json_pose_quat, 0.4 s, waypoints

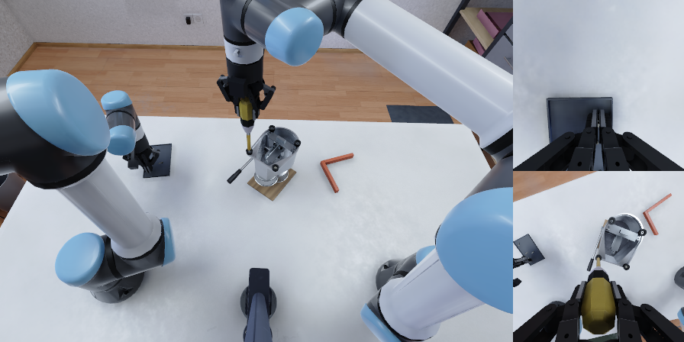R 388 42 374, -1 -1 -100, -29 -96 1, 34. L 432 418 30, -16 -2 -99, -14 99 0, 2. Camera -91 2 850, 53 2 -85, 3 -100 0
{"right": {"position": [0.388, 0.042, 0.374], "rotation": [0.005, 0.989, -0.147, -0.007], "gripper": 0.034}, "left": {"position": [0.432, 0.418, 0.030], "rotation": [0.078, 0.069, -0.995, 0.004], "gripper": 0.002}}

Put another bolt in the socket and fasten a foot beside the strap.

{"right": {"position": [0.387, 0.043, 0.372], "gripper": 0.024}, "left": {"rotation": [0.079, 0.069, -0.994, 0.004], "gripper": 0.000}}
